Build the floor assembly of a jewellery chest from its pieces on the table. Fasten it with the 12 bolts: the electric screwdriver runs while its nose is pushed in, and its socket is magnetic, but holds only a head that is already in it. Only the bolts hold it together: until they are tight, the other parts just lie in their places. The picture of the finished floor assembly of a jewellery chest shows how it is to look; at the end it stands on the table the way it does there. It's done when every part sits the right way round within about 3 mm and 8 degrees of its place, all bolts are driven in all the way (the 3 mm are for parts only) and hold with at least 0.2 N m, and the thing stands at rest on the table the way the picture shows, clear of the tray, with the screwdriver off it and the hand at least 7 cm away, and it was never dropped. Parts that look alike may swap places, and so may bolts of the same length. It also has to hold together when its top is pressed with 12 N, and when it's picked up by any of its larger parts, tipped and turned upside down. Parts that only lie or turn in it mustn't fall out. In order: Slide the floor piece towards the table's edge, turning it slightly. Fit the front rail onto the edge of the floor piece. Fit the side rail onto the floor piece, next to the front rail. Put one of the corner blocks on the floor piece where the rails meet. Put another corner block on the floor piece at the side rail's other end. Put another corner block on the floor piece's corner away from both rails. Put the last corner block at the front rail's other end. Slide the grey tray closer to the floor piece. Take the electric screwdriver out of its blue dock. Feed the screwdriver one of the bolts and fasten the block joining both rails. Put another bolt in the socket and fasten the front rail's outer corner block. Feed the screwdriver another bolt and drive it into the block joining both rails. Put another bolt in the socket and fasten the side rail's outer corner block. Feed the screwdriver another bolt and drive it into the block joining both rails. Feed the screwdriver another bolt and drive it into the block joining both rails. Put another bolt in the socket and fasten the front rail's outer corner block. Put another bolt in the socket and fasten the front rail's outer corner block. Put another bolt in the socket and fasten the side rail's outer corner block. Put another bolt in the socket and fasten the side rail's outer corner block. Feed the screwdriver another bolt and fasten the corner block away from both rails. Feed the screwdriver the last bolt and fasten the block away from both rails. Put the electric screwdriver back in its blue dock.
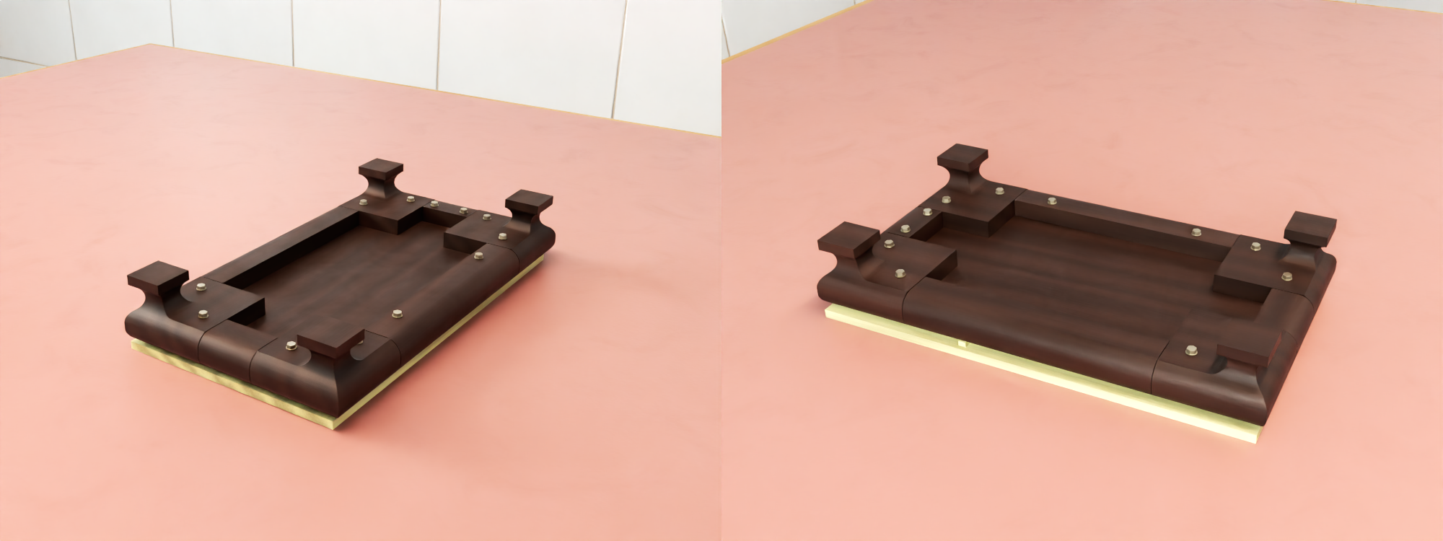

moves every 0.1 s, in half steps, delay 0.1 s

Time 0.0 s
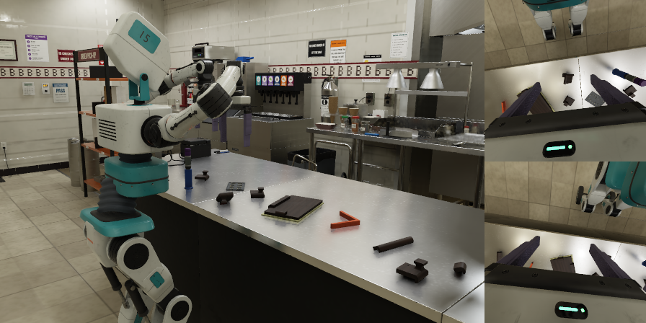C513 R498573625500600500436500577128e485529555 L464569702500600501436500577128e407521748

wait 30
E510506
E535520
E564536
E582547
E579545
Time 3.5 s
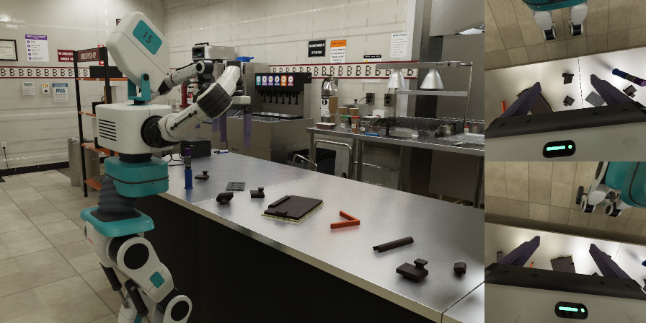C513 R498573625500600500436500577128e485529555 L464569702500600501436500577128e407521748

E554531
hold
hold
hold
hold
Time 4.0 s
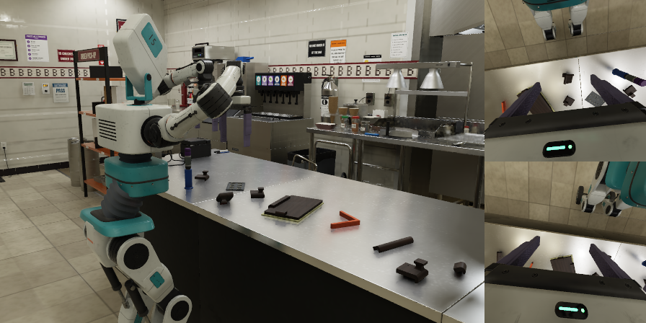C513 R498573625500600500436500577128e485529555 L464569702500600501436500577128e407521748

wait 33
B500500498
R500500496500502500500 L503500496500502500500 B500500492
R498500487500504500500 L506500490500504500500 B500500485
R495500480500504500500 L509500487500504500500 B500500478
R494500479500504500500 L510500484500506500500 B500500472
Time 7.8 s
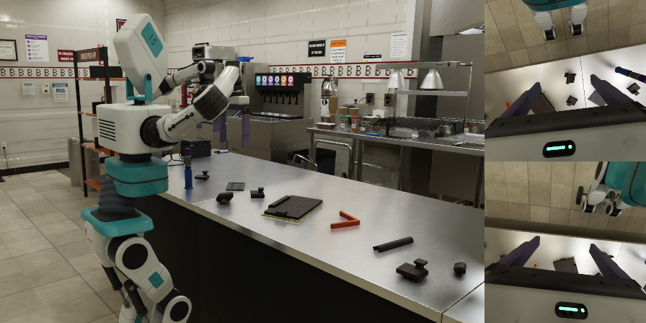C513 R497573620500600500440500580128e483530552 L466569699500600501440500580128e410521747

R495500478500506500500 L511500483500506500500 B500500465
R495500478500506500500 L511500483500506500500 B500500459
R492502479500506500500 L509500483500506500500 B500500453
R492500479498506501500 L506500484500506500500 B500500447
R491500480498506501500e494514492 L506500484500504500500 B500500442
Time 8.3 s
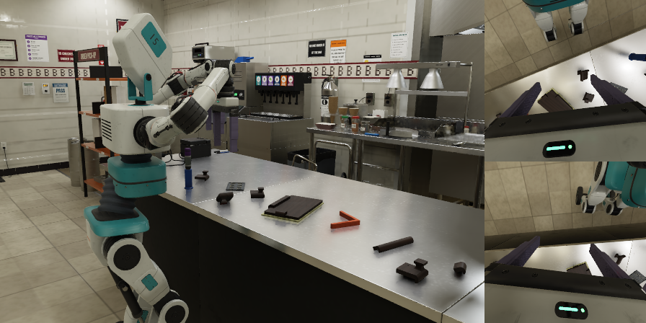C513 R489573598500600500458500591128e468538536 L476569682500600501458500591128e427521738

R490500483500504500500e483504490 L505500484500504500500 B500500438
R490500485500504500500e478498492 L504500486500504500500 B500500433
R491500487499504501500e478496493 L503500486499504499500 B500500429
R490500487499504501500e479494496 L503500486500504497500 B500500425
R491498489498504499500e481496497 L501500490501504498500 B500500423
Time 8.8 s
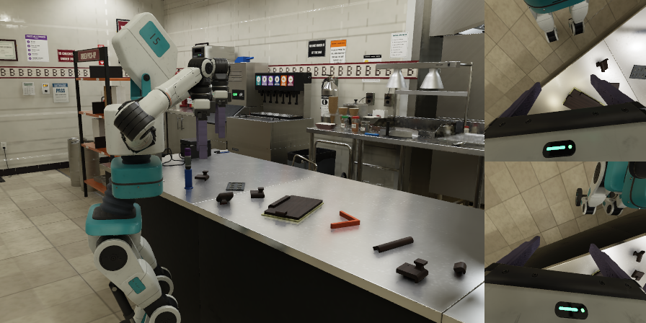C513 R471573571500600500487500599128e435540518 L482569654501600500486500599128e449521722

R489506491498504503500e487496497 L499500492500504500500 B500500421
R487516494498502511500 L500500493 B500500419
R489518496499502513500e496494502 L501500494500502500500 B500500417
R491514495499502511500 L501500494 B500500417
R493508497 B500500417
